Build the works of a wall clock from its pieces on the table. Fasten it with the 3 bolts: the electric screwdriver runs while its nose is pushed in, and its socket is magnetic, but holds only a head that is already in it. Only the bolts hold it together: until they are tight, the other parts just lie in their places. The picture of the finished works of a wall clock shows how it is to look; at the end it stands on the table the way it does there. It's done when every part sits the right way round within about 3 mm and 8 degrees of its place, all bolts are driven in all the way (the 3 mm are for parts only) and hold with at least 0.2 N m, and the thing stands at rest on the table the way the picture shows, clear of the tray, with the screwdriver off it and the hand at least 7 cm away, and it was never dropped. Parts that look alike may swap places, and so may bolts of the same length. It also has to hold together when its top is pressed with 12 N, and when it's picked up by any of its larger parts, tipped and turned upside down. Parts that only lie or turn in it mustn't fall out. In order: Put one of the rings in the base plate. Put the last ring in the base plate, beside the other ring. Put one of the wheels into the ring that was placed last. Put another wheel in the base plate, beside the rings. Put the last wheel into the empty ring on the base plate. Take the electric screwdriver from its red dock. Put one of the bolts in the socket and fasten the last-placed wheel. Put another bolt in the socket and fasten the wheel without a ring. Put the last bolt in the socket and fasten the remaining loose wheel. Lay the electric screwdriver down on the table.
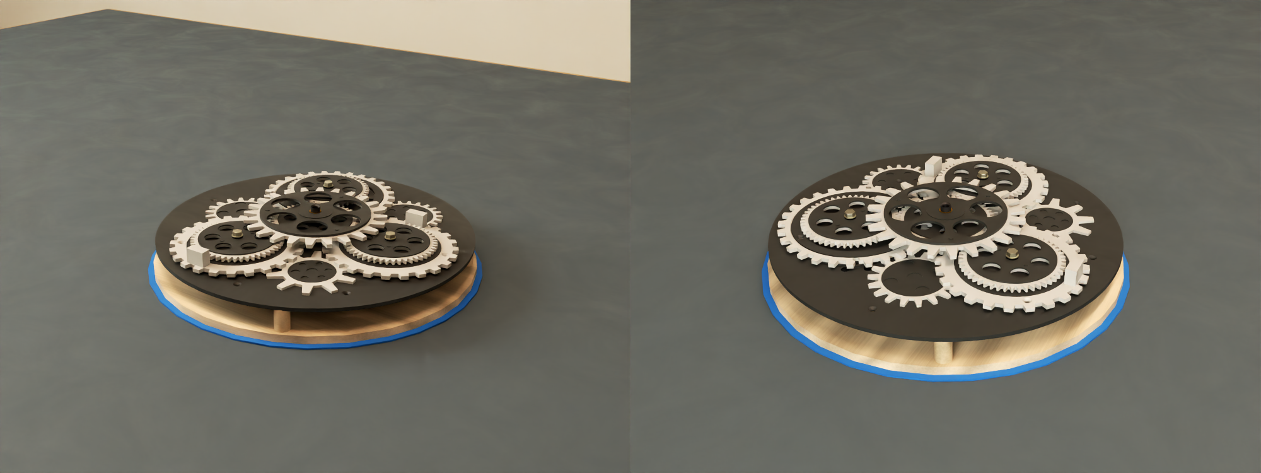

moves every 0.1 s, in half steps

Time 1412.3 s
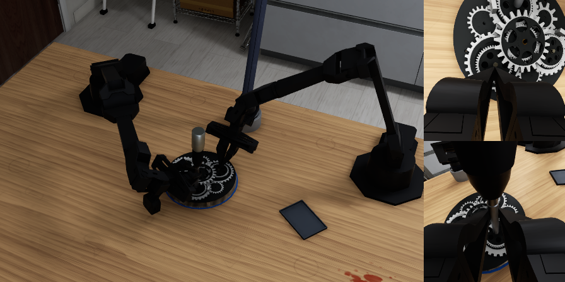C543 R494785524570545555562500422011 L511802542474594478410485540000

hold
hold
hold
hold
hold
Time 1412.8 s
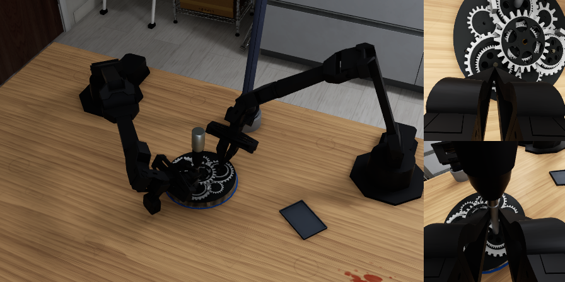C543 R494785524570545555562500422011 L511802542474594478410485540000

hold
hold
hold
hold
hold
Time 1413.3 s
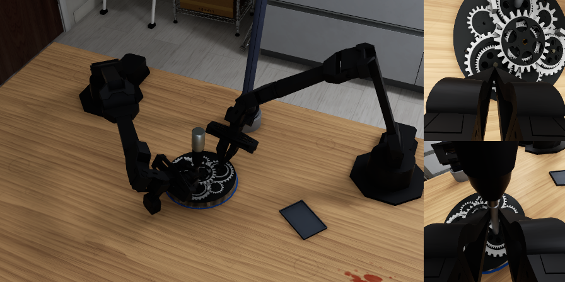C543 R494785524570545555562500422011 L511802542474594478410485540000

hold
hold
hold
hold
hold
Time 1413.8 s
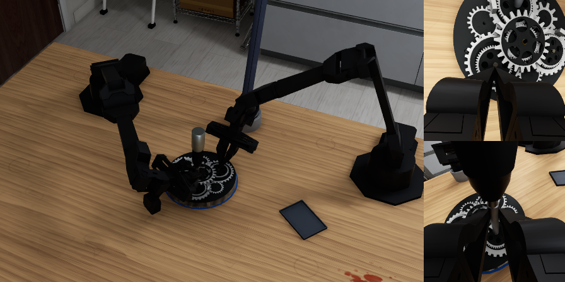C543 R494785524570545555562500422011 L511802542474594478410485540000

hold
hold
R499482496
hold
hold
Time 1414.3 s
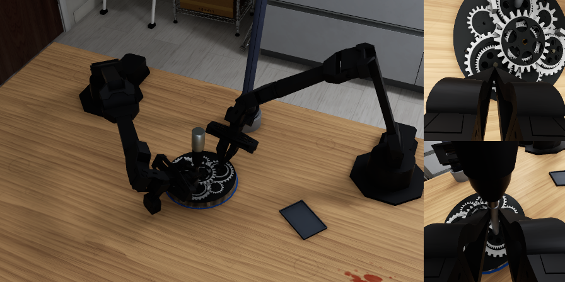C543 R494784524570545555562500422011 L511802542474594478410485540000

hold
hold
hold
hold
hold
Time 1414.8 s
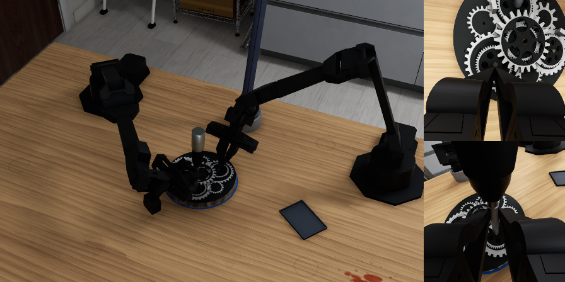C543 R494784524570545555562500422011 L511802542474594478410485540000

hold
hold
hold
hold
hold
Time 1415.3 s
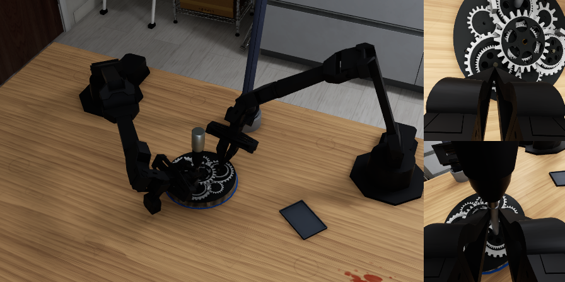C543 R494784524570545555562499422011 L511802542474594478410485540000

hold
hold
hold
hold
hold
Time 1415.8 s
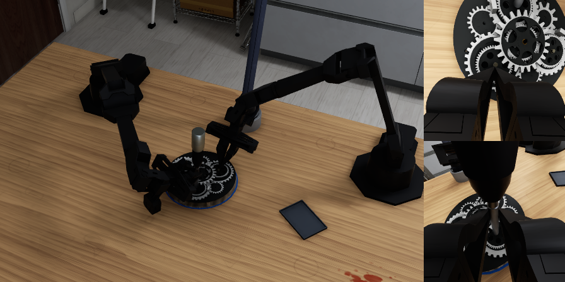C543 R494784525570545555562500422011 L511802542474594478410485540000

hold
hold
hold
R499484496496500498519
R500488497494500499500
